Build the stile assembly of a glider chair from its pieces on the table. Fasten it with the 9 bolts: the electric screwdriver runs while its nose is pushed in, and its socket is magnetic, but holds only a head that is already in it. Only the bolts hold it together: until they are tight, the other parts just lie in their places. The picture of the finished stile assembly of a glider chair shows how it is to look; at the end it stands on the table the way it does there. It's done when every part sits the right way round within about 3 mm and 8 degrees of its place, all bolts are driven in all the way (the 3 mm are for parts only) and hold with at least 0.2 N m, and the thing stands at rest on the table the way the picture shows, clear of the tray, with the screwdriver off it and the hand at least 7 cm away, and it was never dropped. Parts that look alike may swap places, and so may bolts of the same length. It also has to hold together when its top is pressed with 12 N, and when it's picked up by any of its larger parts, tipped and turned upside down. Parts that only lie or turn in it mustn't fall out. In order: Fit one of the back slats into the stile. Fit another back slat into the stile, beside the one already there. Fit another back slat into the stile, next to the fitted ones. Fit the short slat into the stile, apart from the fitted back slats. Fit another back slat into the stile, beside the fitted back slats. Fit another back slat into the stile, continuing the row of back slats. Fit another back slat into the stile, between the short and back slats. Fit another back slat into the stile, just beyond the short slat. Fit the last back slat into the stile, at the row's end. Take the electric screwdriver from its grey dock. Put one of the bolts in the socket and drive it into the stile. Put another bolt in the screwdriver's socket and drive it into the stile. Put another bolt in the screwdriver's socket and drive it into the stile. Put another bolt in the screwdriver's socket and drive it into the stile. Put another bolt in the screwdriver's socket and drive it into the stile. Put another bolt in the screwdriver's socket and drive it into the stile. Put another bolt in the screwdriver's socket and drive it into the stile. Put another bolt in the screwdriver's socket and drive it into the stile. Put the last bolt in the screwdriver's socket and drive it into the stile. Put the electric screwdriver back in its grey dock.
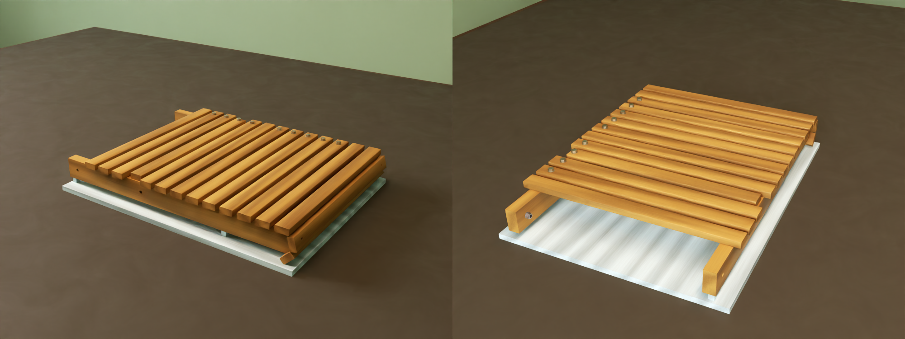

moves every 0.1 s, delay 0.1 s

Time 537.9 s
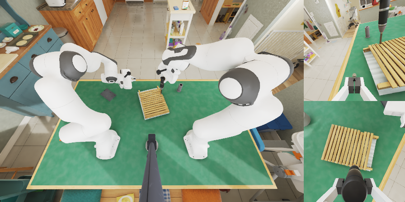C559 R523661397459588477451500587036e582560310 L461685422592531523516523404002e402575340 E500560

L510498505489496486500
L506499504492498490500
L503500502495499494500
hold
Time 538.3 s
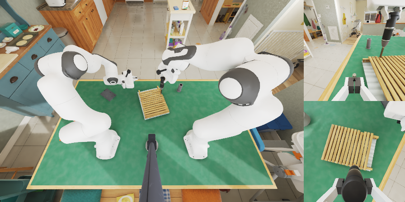C559 R523661397459588477451500587036e582560310 L465684424596515524524500403002e399579345 E500560

hold
hold
L500500500500499500500
hold
hold
